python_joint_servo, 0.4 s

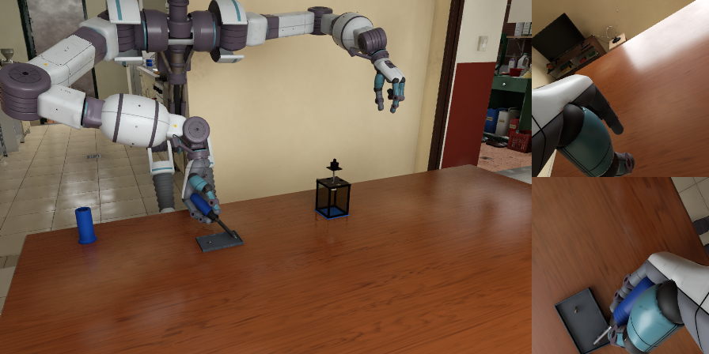R joints 88 37 -104 118 39 -73 -118, 604 -44 49, 77 33 -55, -42 -39 -82, 17, tips 21 37 153, 34 75 154, 9 74 155. L joints 90 111 -81 118 75 -44 27, 476 648 295, 0 0 -100, -98 -18 0, 19, tips 21 -31 153, 23 -85 155, 8 -54 93. Torso joints 502. Base. Camera 1620 -302 522, -87 36 -33, 39 92 0
right.servo_j([1.539, 0.651, -1.823, 2.063, 0.677, -1.279, -2.061])
right.gripper.move(0.017)
right.move_thumb(0.021, 0.037, 0.153)
right.move_index(0.034, 0.075, 0.154)
right.move_middle(0.009, 0.074, 0.155)
left.servo_j([1.573, 1.933, -1.407, 2.066, 1.318, -0.769, 0.467])
left.gripper.move(0.019)
left.move_thumb(0.021, -0.031, 0.153)
left.move_index(0.023, -0.085, 0.155)
left.move_middle(0.008, -0.054, 0.093)
torso.move(0.502)
base.move(0.000, 0.000, 0.000)

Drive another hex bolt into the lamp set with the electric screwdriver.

right.servo_j([1.561, 0.600, -1.866, 2.042, 0.626, -1.353, -2.104])
right.gripper.move(0.002)
right.move_thumb(0.024, 0.058, 0.146)
right.move_index(0.031, 0.060, 0.149)
right.move_middle(0.009, 0.067, 0.152)
left.servo_j([1.573, 1.933, -1.408, 2.065, 1.319, -0.768, 0.466])
left.gripper.move(0.018)
left.move_thumb(0.022, -0.030, 0.153)
left.move_middle(0.008, -0.055, 0.092)
